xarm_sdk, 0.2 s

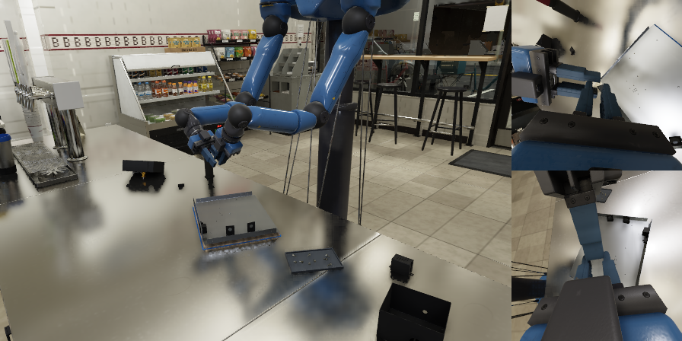R 576 -10 195, -8 78 -62, 100 3 -9, 24. L 577 13 210, -5 -62 -78, -8 78 -62, 18. Base. Camera 1242 989 597, -61 -71 -35, -76 66 -3
right.set_servo_cartesian([576.0, -9.7, 194.7, -171.6, -51.5, 85.1])
right.set_gripper_position(214)
left.set_servo_cartesian([576.5, 12.9, 210.0, -141.8, -5.0, -178.3])
left.set_gripper_position(160)
base.move(0.0, 0.0, 0.0)

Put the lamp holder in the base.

right.set_servo_cartesian([575.9, -9.5, 195.6, -171.5, -51.7, 84.9])
right.set_gripper_position(0)
left.set_servo_cartesian([576.7, 12.8, 209.5, -141.8, -5.0, -177.8])
left.set_gripper_position(0)
